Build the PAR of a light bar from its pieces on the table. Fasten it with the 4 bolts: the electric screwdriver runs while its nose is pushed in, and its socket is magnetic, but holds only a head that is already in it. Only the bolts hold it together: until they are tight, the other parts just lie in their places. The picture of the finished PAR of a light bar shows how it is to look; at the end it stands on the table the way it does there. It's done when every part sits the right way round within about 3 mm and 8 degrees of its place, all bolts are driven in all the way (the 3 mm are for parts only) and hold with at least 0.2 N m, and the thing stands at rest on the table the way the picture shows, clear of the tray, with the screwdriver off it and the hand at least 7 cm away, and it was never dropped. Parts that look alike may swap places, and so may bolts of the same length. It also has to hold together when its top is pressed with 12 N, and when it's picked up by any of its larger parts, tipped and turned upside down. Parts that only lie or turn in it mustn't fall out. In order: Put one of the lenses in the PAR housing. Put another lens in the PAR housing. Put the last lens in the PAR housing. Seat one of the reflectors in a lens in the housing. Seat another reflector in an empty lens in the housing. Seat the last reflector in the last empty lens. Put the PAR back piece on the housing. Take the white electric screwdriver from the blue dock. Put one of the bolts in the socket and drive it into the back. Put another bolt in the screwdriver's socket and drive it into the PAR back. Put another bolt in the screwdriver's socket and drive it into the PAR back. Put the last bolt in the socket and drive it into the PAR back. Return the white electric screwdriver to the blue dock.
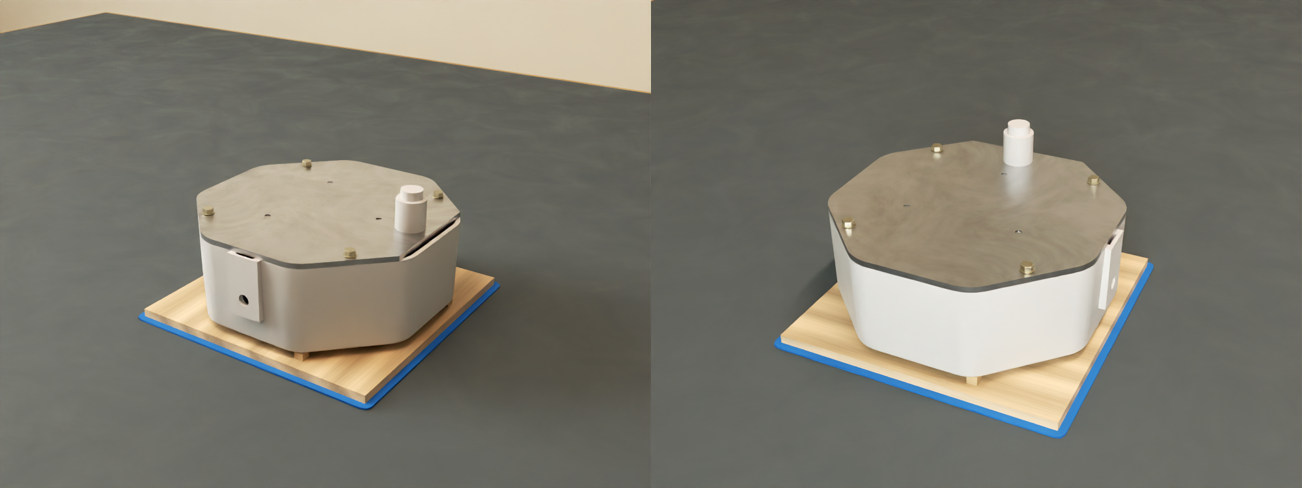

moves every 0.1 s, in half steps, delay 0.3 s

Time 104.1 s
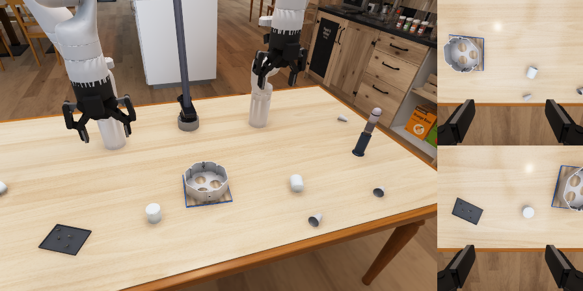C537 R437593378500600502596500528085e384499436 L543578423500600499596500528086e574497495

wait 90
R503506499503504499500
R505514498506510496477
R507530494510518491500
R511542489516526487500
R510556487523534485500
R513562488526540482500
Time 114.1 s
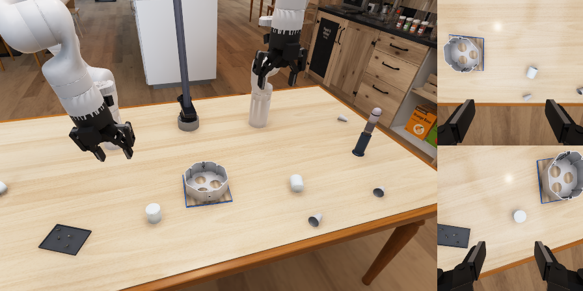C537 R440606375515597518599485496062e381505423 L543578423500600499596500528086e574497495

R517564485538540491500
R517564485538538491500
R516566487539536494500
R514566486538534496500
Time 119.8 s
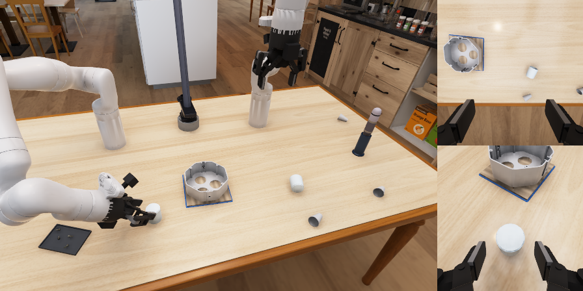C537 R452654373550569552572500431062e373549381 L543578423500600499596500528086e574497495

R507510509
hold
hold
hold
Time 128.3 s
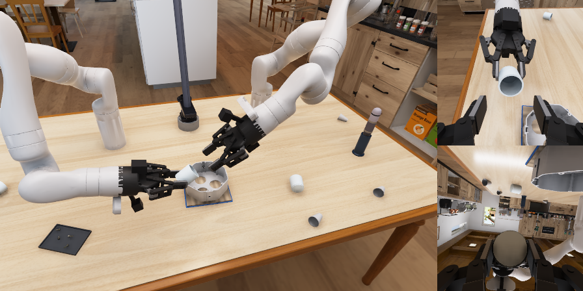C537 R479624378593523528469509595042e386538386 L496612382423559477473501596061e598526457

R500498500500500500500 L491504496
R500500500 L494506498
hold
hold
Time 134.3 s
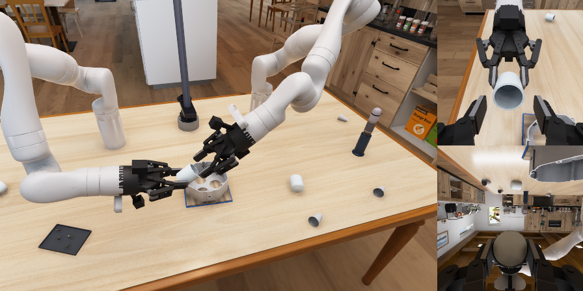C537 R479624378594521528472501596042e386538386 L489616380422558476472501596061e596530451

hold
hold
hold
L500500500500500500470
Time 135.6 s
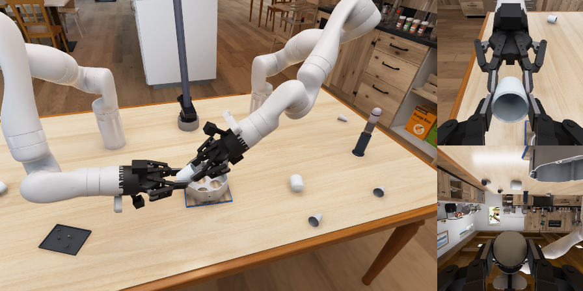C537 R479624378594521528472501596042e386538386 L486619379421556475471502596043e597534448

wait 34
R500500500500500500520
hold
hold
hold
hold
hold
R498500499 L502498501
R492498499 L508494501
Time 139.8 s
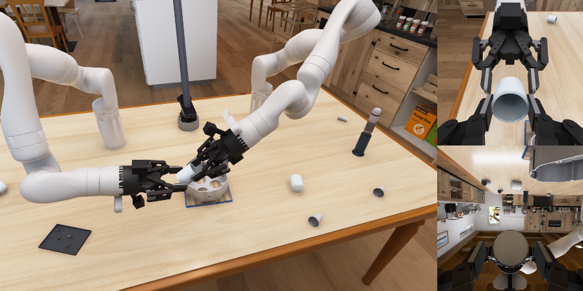C537 R479623378594521528472501596062e386538386 L486619379421556475471501596043e597534448

R481496495 L517490507
R461492491499500502500 L527488513500502494500
R444492489497500503500 L531492525500504485500
R426494490491500507500 L530504540498506471500
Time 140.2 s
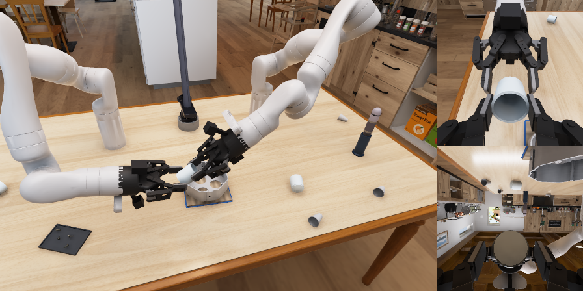C537 R479623378594521528471501596062e386538386 L486619379421556475471502596043e597533448

R413498498487498510500 L523522552499508459500
R397504505481496516500 L514532557500512451500
R392512513477492521500 L514536557502512447500
R389514514474490522500 L515538555502514445500
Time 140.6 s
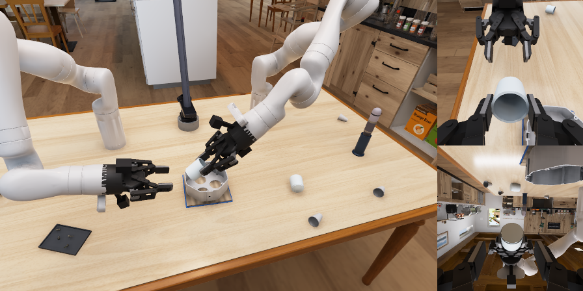C537 R468622376593524527472503596062e381535389 L492618384427564476473505596043e593524455

R388516516473490524500 L515536553502514445500
R385516519473490526500 L517538556502516445500
R385516524473488526500 L517538554504516446500
R386518522475486526500 L514540551505514450500
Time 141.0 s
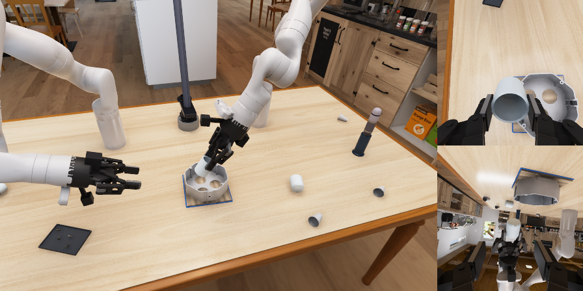C537 R446624378588540525467514593062e374526398 L495626395451585483485512598043e570510463

R388518516475484526500 L513542544504512457500
R385516513475484526500 L510550534504510467500
R383514512476484527500 L508556524505508476500
R385512515476484527500 L506558513
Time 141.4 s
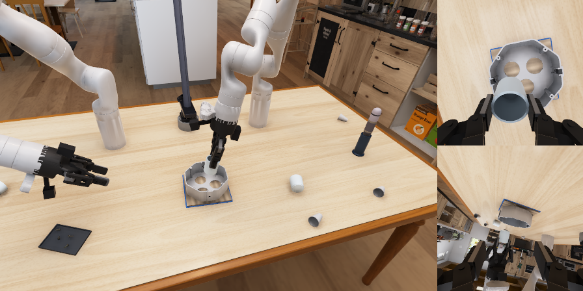C537 R422628382578559521457525587062e371517408 L499634406482598489500511599043e548506467

R384512517476482527500 L504556506500502494500
R385516519479482526500 L503550499
R386518517481480527500 L498538499
R383518518482480529500 L500526500
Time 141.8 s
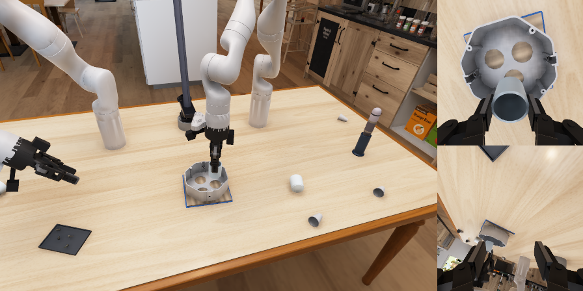C537 R398631385563576517443531576062e369511417 L501645412499600493507508599043e537510463

R381516518482480529500 L500516500
R384514517483480528500 L499508502
R386512515483480528500
R385510515484478530500
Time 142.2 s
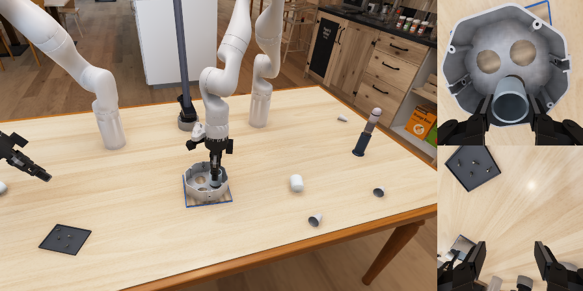C537 R374634389546588512428529563062e367508424 L501653412500600492508508599043e534513459

R382510516486478531500
R385512515488478530500
R391512515488480530500
R406516515490482526500
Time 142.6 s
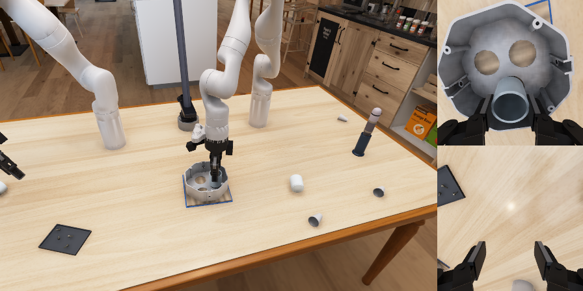C537 R349636392526596506415520548062e366506429 L501655412500600492508508599043e533513458

R424522513492486520500
R449536510496490516500
R473542504498494510500
R490538503
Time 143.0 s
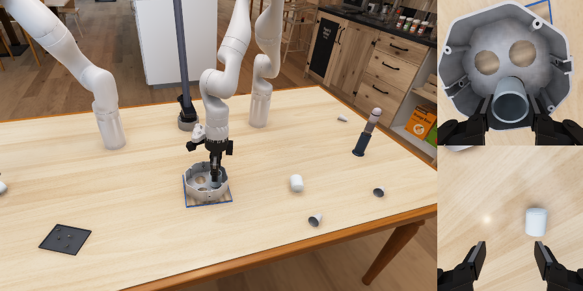C537 R327639395507600500406506534062e363505432 L501654412500600492508508599043e534513458

R499528502
R503514499
hold
hold
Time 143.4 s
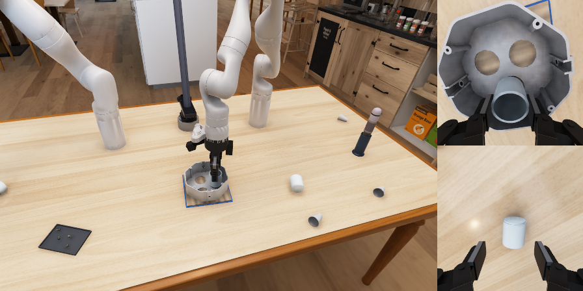C537 R319646397500600499404500529062e360507430 L501654412500600492508508599043e534513458

hold
hold
hold
hold
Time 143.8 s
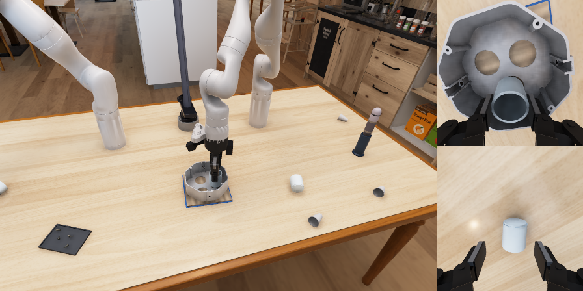C537 R319648397499600498404500529062e359508429 L501654412500600492508508599043e534513458

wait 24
R498504499 L500504500
R496512500500502500500 L502508501
R491522501500504500500 L501510503
R488530502500506500500 L501506503
R491536501 L501502503
R496540500498504499500 L500502504
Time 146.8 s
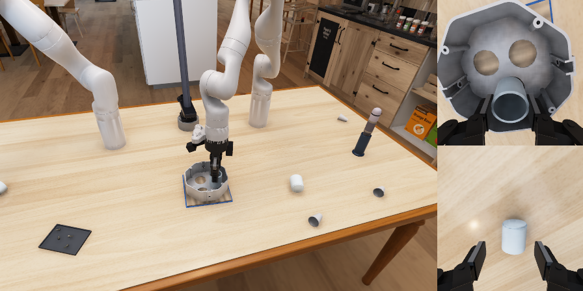C537 R319650397499600499405500530062e359508429 L501656412500600492508508599043e533514458

R498540499 L500502504502500501500
R499538502 L500502504506500500500
R502528501 L499504502509500499500
R502518501 L500504500511500500500
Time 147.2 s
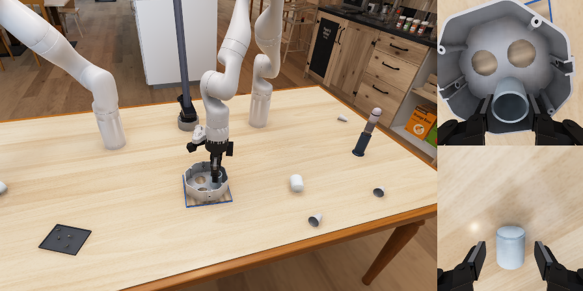C537 R317657397500600498406500533062e354512425 L501656412500600492508508599043e533514458

R500508500 L498504499
L499504497504500500500
R500500500
L500504500502500501500
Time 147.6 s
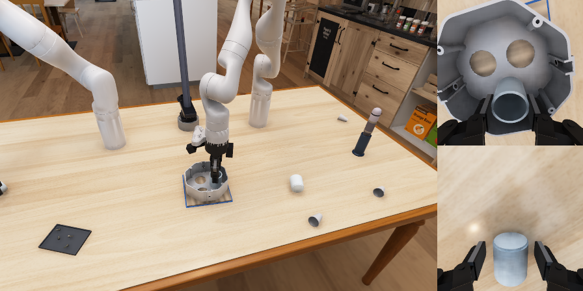C537 R317663397500600498406500533062e351515423 L501656412500600497508503600043e534516455

L500502500
R500500500500500500468
hold
hold
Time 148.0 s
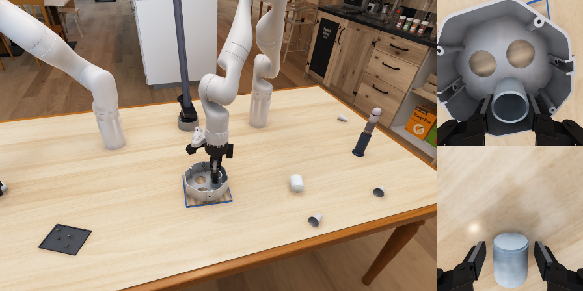C537 R317663397500600498406500533062e351516422 L501656412500600499508501600043e535517454

hold
hold
hold
hold
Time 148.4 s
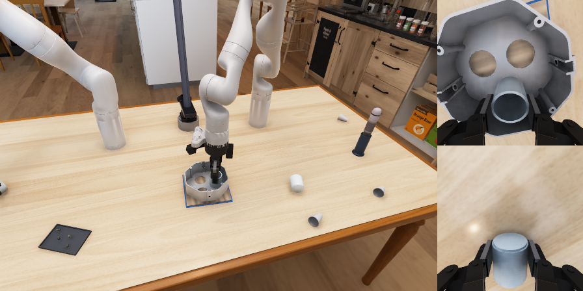C537 R317663397500600498406500533042e351516422 L501656412500600499508501600043e535517454

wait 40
L500502500500500500515
L500502500500500500510
hold
hold
hold
hold
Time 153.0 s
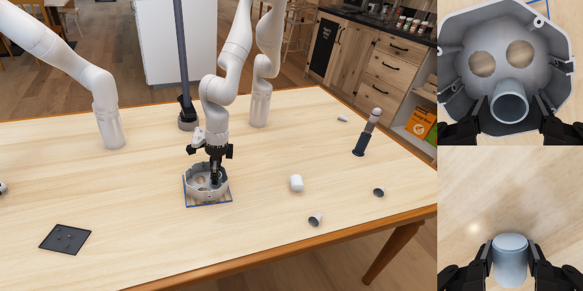C537 R317663397500600498406500533042e351516422 L501657412500600499508501600056e535517454

R500496500 L500498500
R499490502 L500492500
R502476501 L500482500
R510464502501502498500 L499470497
R528456500502506494500 L497460497499498502500
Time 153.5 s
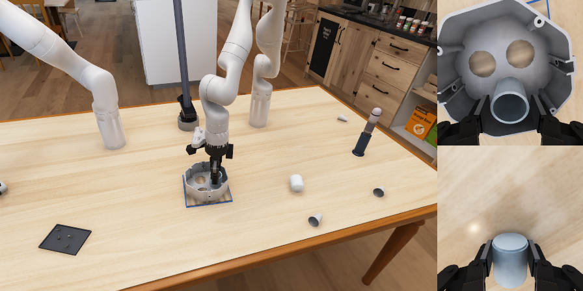C537 R317663397500600498406501533042e351515422 L501657412500600499508501600053e535517454

R553458502504510489500 L493454497499494504500e507480526
R578464503506514485500 L488452497500492506507
R597472506509518482500 L484452498499488508500
R605474507510520480500 L482454497499484508500
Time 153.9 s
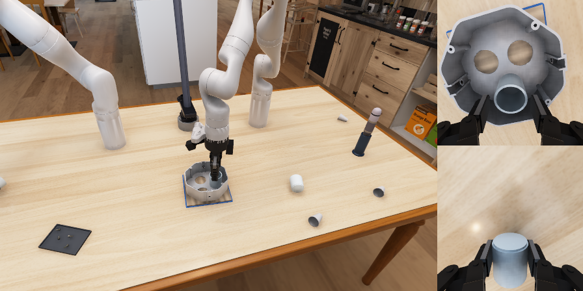C537 R320656397501600498406502535042e355512426 L501651412499600499507501600053e537514457

R606472505511522478500 L474454496497480512500
R608472504511522478500 L470454495499478514500
R611476503511520478500 L471452493500476517500
R613476504513520479500 L470450495500476517500
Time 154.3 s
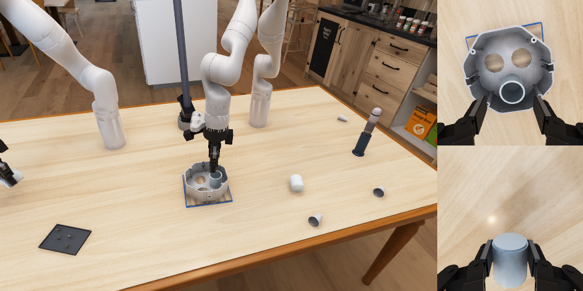C537 R339650398513599502412510547042e363507428 L498641411494600497499503600060e539510462

R616474505513520477500 L468450494500474517500
R616470505513520479500 L467452496502474518500
R614472504514520480500 L471452493502474518500
R613472504516520481500 L471452493502476518500
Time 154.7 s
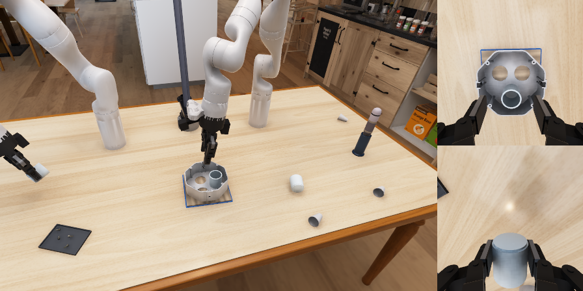C537 R361644399528596507422518561042e369505429 L492631410484599495481502598060e542506468

R611472503517518479500 L468454494503476519500
R613474504517518479500 L471456493503476519500
R613476504516518481500 L471454493503476519500
R614476506516518481500 L471454493503478519500
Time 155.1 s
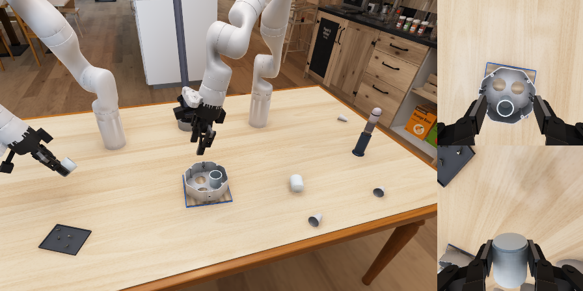C537 R386638400542590512435521573042e375503430 L485621409473596491463498593060e545503473

R613476508518518481500 L471458493503480519500
R613476508519518479500 L472466493506480517500
R612476505520516482500 L472470495507482516500
R609474502520516482500 L474478496506484513500
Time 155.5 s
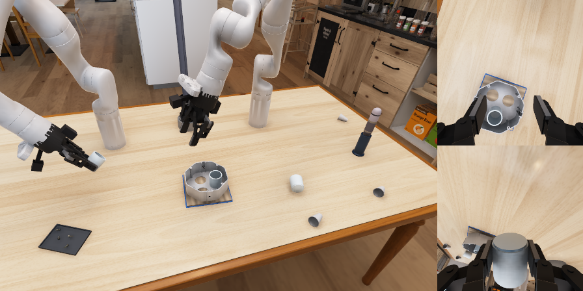C537 R409633401555582516448519583042e380503428 L479611407463592488449490585060e547501477

R609472502520516482500 L476488495504486512500
R604472504521516480500 L476494495503490510500
R599474505520514482500 L478498496503492508500
R585480503518512486500 L479506498503492508500
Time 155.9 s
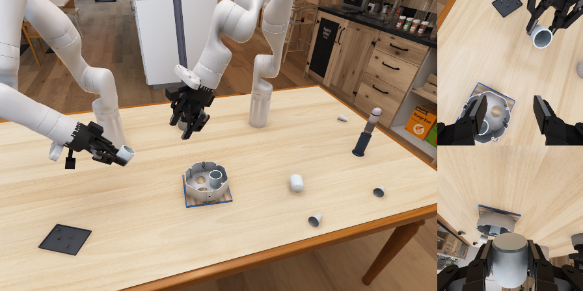C537 R433627403567572520460512591042e384504425 L473605406455588486439481577060e548500478

R561486503513508490500 L481514499
R535492499507504492500 L484518498
R513498499 L486516497499500502500
R503500499 L490514494
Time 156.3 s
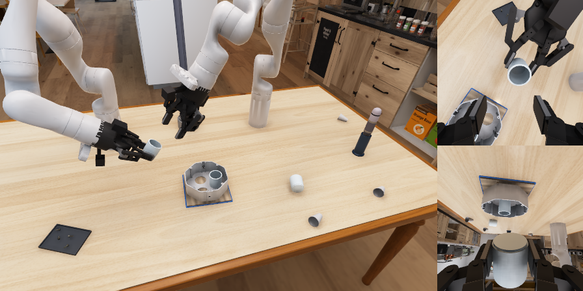C537 R453622404576560523470502595042e388506421 L469604405450585485435475572060e547501477

L493512497
L494508498
L496504499
hold
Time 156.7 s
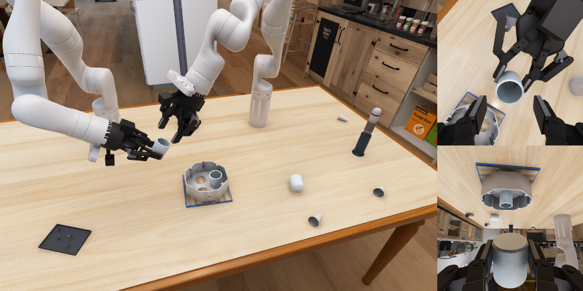C537 R458621404579557524471500596042e389507419 L466608404449585485435474572060e546502475

hold
hold
hold
hold
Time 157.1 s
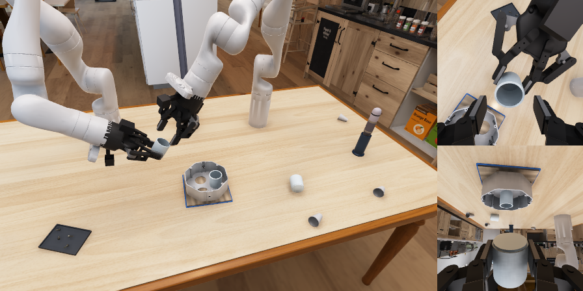C537 R458621404579557523471500596042e389507419 L465609404449585485435474572060e546502474

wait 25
L500502500
L498506499
L494512500
L490520498
L488526497
L489526496
L488522497
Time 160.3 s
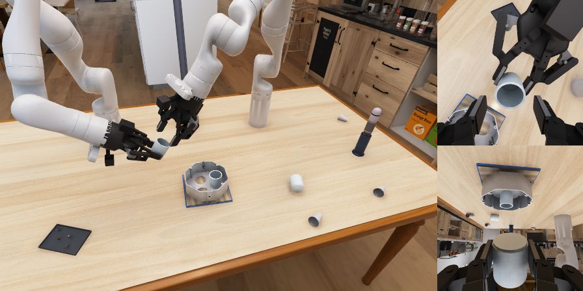C537 R458621404579557523471500596042e389507419 L465610404449585485435474572060e546503473

L492516499
L496508499
L498502499
L498500499500498500470
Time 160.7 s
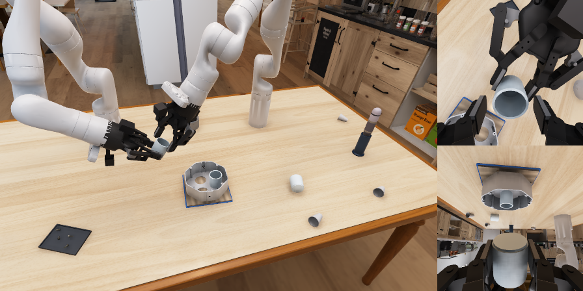C537 R458621404579557523471500596042e389507419 L462615403449585485435474572060e544505469

hold
hold
hold
hold
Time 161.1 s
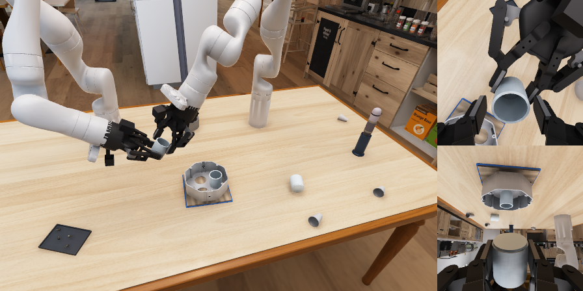C537 R458621404579557523471500596042e389507419 L461616403449585485435474571060e543505469

hold
hold
hold
hold
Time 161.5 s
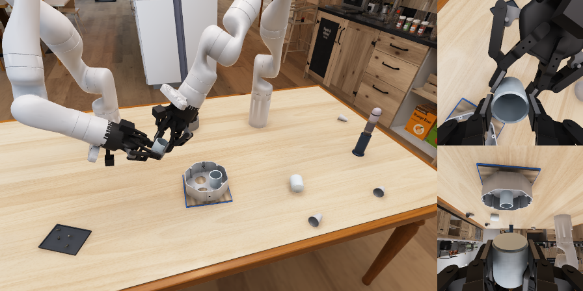C537 R458621404579557523471500596042e389507419 L461616403449585484435474571043e543505469

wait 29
R500500500500502500520
hold
R500500500500500500500
hold
R498498499 L502496501
R494494498 L506488502
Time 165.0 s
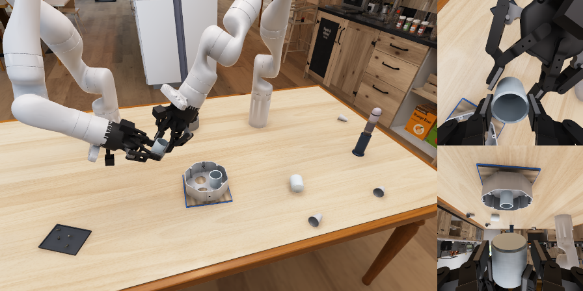C537 R458621404579557523472500596063e389507419 L462616403449585484435474571043e543505469

R484490496 L516482502501500498500
R475484492 L530482505503498493500
R467480491 L542500504508492484500
R464476492 L549528500515486474500
